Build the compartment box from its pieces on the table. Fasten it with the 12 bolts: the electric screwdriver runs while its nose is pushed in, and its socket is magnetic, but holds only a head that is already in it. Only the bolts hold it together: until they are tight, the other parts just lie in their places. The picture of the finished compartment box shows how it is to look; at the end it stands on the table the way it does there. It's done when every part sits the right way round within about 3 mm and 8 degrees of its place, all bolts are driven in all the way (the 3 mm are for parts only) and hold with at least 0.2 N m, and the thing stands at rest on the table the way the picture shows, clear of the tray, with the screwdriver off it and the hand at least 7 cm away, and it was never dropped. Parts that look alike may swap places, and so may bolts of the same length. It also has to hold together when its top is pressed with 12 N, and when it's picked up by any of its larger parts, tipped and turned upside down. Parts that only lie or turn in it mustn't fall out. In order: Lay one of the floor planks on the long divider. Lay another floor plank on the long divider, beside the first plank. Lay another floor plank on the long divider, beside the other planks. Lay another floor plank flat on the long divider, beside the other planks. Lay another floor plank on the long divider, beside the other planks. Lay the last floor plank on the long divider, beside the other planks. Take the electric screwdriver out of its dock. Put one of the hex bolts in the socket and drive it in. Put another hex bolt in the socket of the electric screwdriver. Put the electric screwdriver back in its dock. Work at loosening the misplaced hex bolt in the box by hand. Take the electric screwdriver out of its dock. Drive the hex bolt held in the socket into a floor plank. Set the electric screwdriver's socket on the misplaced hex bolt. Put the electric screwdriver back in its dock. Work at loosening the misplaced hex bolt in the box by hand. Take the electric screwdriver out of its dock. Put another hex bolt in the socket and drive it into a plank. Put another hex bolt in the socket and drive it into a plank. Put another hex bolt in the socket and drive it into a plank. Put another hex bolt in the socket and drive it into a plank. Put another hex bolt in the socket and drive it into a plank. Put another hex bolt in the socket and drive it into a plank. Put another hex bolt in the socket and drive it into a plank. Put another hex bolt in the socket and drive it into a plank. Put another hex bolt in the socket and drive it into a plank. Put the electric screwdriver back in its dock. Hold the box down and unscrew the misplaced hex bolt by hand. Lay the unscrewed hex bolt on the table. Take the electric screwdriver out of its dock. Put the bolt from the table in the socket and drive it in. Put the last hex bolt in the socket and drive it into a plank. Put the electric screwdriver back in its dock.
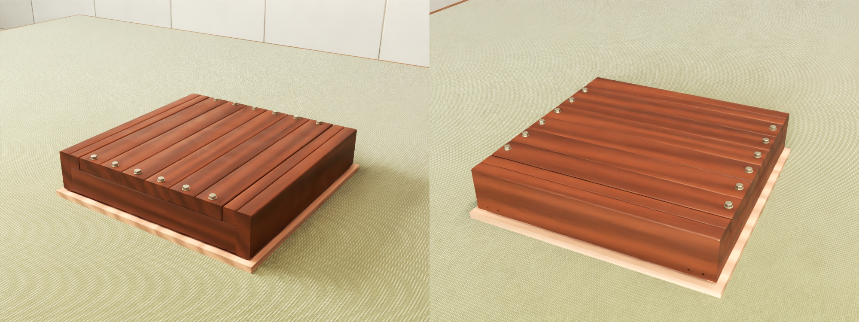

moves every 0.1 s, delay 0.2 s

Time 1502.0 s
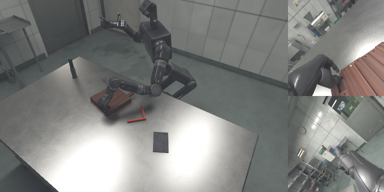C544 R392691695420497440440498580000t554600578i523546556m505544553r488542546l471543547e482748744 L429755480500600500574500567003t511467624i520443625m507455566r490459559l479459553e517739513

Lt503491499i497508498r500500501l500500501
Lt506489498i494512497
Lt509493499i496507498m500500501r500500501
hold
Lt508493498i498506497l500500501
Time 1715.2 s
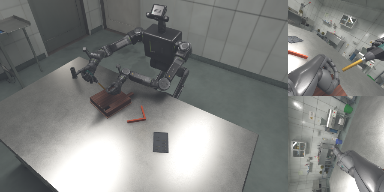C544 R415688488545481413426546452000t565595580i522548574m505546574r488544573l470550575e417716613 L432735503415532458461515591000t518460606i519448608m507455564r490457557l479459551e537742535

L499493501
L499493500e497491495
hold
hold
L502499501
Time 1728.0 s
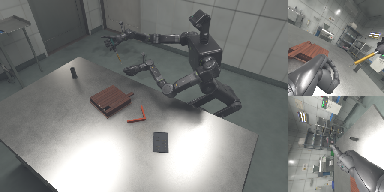C544 R428681583463481409415546525000t565595580i522548574m505546573r488544573l470550575e526710659 L457737576413532537543515589000t518459606i519450607m507455564r490457557l479459551e547741516

hold
hold
hold
hold
hold
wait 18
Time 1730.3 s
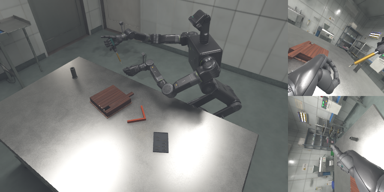C544 R428681583463481409415546525000t565595580i522548574m505546573r488544573l470550575e526710659 L457737576413532537543515589000t518459606i519450607m507455564r490457557l479459551e547741516

hold
hold
hold
hold
hold
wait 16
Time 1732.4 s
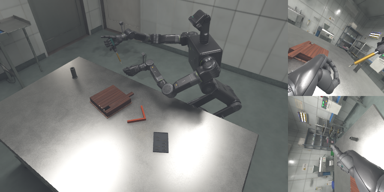C544 R428681583463481409415546525000t565595580i522548574m505546573r488544573l470550575e526710659 L457737576413532537543515589000t518459606i519450607m507455564r490457557l479459551e547741516

hold
hold
hold
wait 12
R503499493501500501500 L503499494499502500500t500498498i500502499m500500501r500501501l500500501
R504501484503499503500 L506500487496505501500t500501499i500497500m500502504r500500503l501502503
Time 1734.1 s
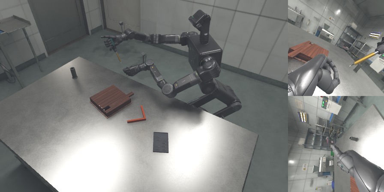C544 R428681583463481409415546525000t565595580i522548574m505546573r488544573l470550575e526710659 L457737576413532537543515589000t518459606i519450607m507455564r490457557l479459551e547741516

R505502476504499504500 L509501479494508501500t500504500i499493501m500501508r500501504l500501504
R506503473505499505500 L512501473492511501500t500505501i499493501m500499505r500502507l500501507
R507504472505499505500 L513501468491513501500m500499504e511495447
R507504472505499506500 L514501464490514501500r500501504l501501503
R506504470505499507500 L514500462489515501500m500501503
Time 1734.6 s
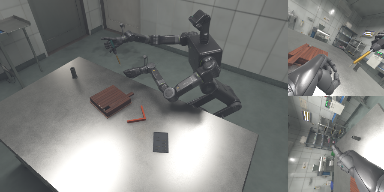C544 R429682576465483408413541525000t565595580i522548574m505546573r488544573l470550575e525712655 L459738571416534542550521584000t518462606i519445608m507457570r490458561l479460555e550742503

R506506468506498507500 L515501462489516501500e521483442
R506508466506498507500 L515501461489516502500
R506508466506499507500e496504479 L515501460489515502500
R508509465506499507500 L515501461489515501500
R508508466506498507500 L514501462488516501500e528470457
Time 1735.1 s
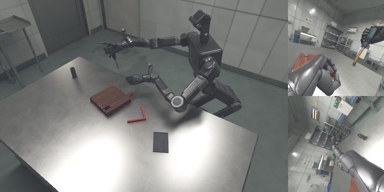C544 R432686559470488405407526526000t565595580i522548574m505546573r488544573l470550575e524715646 L467739550429543556570538560000t518465607i518442608m507457574r490460566l479461559e560735473

R508510466506498507500 L514500464488516501500
R508509467506499507500 L515500464489516501500
R508511469506499507500 L515501465489515501500
R508511472505499506500 L513501464489515501500
R506512477505499505500 L513500464489516501500
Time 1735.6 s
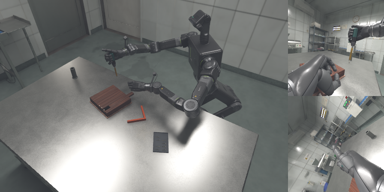C544 R435692541474494404404511526000t565595580i522548574m505546573r488544573l470550575e523718634 L475741531445554563582549530000t518465607i518442608m507457574r490460566l479461559e576721452

R504510480504499505500 L514501464488516501500
R503510485503499504500 L514500465488516501500
R504511488503499503500 L514500465489515501500
R504510493 L514500463489515501500e514484493
R503508496 L516500464489516501500
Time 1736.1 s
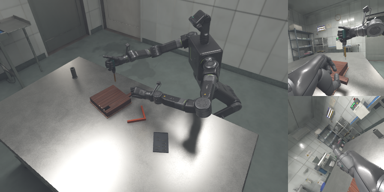C544 R438699529476499403403500524000t565595580i522548574m505546573r488544573l470550575e524722624 L482742512461567564585553496000t518465607i518442608m507457574r490460566l479461559e587708443

R502506499 L516501465488516501500
R501505500 L516501466488516501500
R501504501501500501500 L515501466488516501500
R501502502 L515500466489515501500
L516500466489515501500
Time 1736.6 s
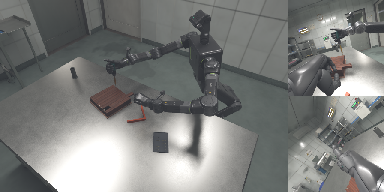C544 R439704526477500403403498523000t565595580i522548574m505546573r488544573l470550575e526725622 L490744493477579557578550463000t518465607i518442608m507457574r490460566l479461559e594701440

L516500466489515501500
L515501466488516501500
R501499501 L514501466488516501500
L514501466488516501500
Rl500499499 L515500466489515501500
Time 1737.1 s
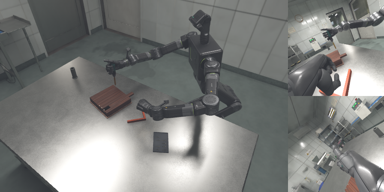C544 R439705526477500403403497523000t565595580i522548574m505546573r488544573l470550575e526725622 L499745474489589545563541434000t518465607i518442608m507457574r490460566l479461559e594699440

L515500467489515501500
L515501468488515501500
L515502467488516501500e484494505
Rr500500497e499497500 L515502467488516501500
L515501466488516501500
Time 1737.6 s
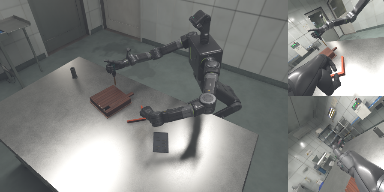C544 R439705526477500403403497523000t565595580i522548574m505546573r488544573l471549574e526725622 L507747456497596528541527413000t518465607i518442608m507457574r490460566l479461559e589698441

Rm500500497 L515501467488515501500
R502498501i500500497 L515504470489514500500
L513508474490512500500
L510514481492510501500
L508519487494507501500
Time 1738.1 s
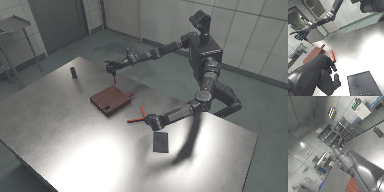C544 R439705526477500403403497523000t565595580i522548573m505546573r488544572l471549574e526725622 L515749438500600509516508402000t518465607i518442608m507457574r490460566l479461559e583696444

Ri500500497r500500497 L505521493497504500500
L503521497
L501517501499501500500
L501513502
L501507502
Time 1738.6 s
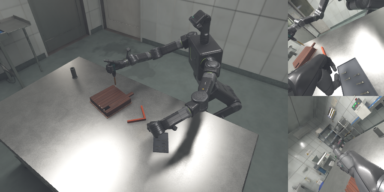C544 R439705526477500403403497523000t565595580i522548573m505546573r488544572l471549574e526725622 L518758431500600501505501400000t518465607i518442608m507457574r490460566l479461559e579699445

hold
hold
hold
hold
hold
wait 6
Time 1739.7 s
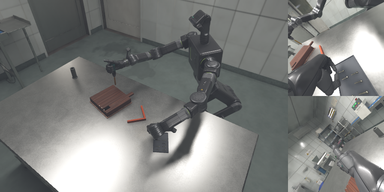C544 R439705526477500403403497523000t565595580i522548573m505546573r488544572l471549574e526725622 L518763431500600500504500400000t518465607i518442608m507457574r490460566l479461559e579700446

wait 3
R501499501
R500500501
R500501501
R501501501
R501502501
R501501501
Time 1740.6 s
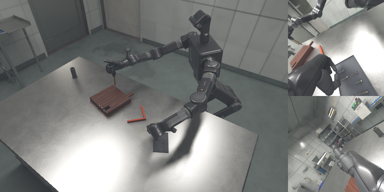C544 R438706526477500403403497523000t565595580i522548573m505546573r488544572l471549574e526725622 L518763431500600500504500400000t518465607i518442608m507457574r490460566l479461559e579700446

R501500501
hold
hold
hold
hold
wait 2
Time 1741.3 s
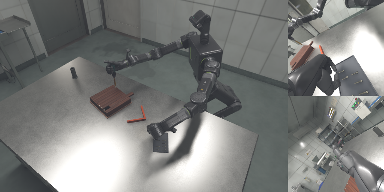C544 R438707526477500403403497523000t565595580i522548573m505546573r488544572l471549574e526726621 L518763431500600500504500400000t518465607i518442608m507457574r490460566l479461559e579700446

hold
R501498502
hold
hold
hold
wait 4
